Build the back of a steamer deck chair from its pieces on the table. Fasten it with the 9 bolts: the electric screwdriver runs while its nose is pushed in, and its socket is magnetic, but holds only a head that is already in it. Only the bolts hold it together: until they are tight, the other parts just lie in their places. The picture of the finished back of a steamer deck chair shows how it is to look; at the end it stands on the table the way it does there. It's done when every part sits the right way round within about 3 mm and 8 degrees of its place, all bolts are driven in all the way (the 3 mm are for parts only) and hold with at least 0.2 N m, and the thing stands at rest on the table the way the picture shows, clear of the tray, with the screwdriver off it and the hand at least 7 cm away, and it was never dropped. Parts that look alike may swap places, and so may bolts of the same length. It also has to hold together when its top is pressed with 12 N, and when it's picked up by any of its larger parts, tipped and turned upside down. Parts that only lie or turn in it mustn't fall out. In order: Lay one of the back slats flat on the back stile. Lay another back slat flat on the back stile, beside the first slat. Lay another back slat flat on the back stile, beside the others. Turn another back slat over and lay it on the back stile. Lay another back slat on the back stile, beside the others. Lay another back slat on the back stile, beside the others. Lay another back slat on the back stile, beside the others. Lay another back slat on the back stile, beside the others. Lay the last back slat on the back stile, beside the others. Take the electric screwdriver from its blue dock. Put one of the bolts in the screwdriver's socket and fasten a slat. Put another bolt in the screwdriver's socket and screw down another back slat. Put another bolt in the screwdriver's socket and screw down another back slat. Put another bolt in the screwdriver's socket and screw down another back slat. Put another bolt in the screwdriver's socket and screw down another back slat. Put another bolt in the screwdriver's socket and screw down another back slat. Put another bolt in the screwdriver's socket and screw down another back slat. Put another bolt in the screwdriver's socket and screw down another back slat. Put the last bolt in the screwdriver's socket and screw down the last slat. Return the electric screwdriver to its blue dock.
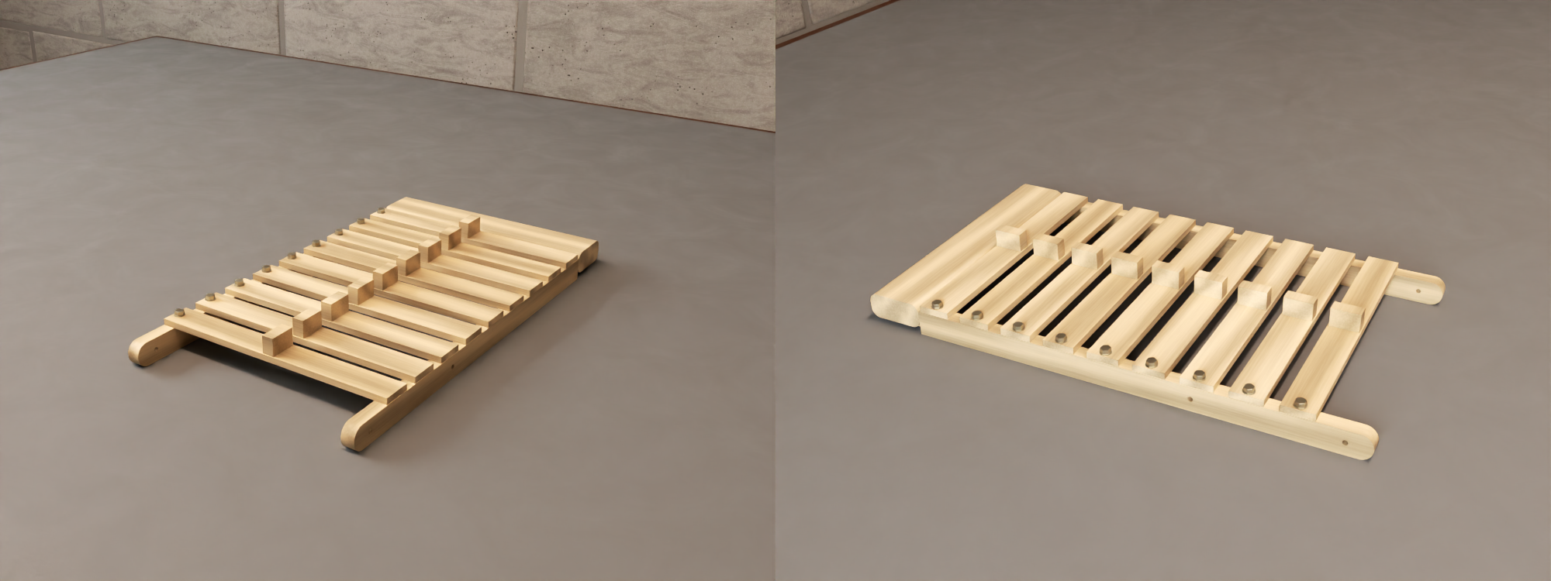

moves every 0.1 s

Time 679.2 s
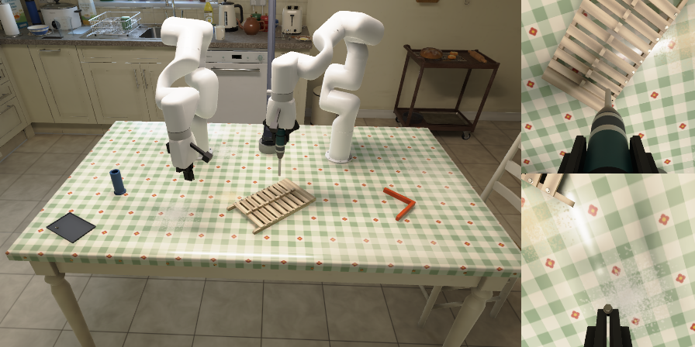C534 R438676514508600497464500407002e437577615 L518655542501600500405501532034e593577616

R548497508499473494500
R548499510499476490500e504500503
R548501513500479486500
R547502517501482481500
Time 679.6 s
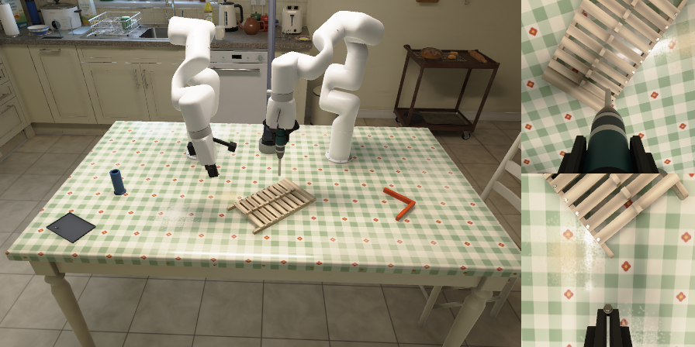C534 R459676518522598500501500400002e439577617 L518655542501600500405501532034e593577616

R547505520502485476500
R546510519504488475500
R545515518505489475500
R543521517506489476500
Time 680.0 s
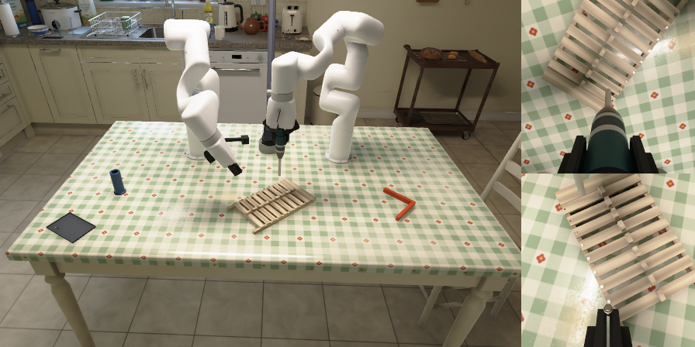C534 R480679526552584512522500402002e434577611 L518655542501600500405501532034e593577616

R539525516507490478500
R537529515507490479500
R536530515507491480500e467524441
R533531515507492483500
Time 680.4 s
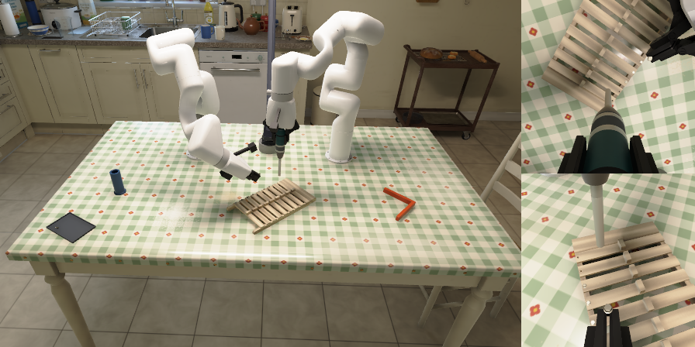C534 R496691532572563529537500407002e421584589 L518655542501600500405501532034e593577616

R528525513506495487500
R525520512504497492500
R522517511502498495500
R518512509
